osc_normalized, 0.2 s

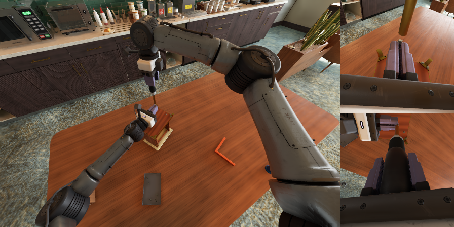R 623 -150 450, 1 1 -100, 73 -69 0, 34. L 622 -137 258, 55 -83 -4, -83 -55 0, 2. Base. Head -27 54. Camera 225 -33 762, 52 -27 -81, -45 -89 0

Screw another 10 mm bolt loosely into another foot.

[0.006, -0.003, -0.031, 0.000, 0.000, 0.000, 1.00, 0.002, -0.004, 0.002, 0.000, 0.000, 0.000, 0.88, 0.000, 0.000, 0.000, 0.000, 0.000]
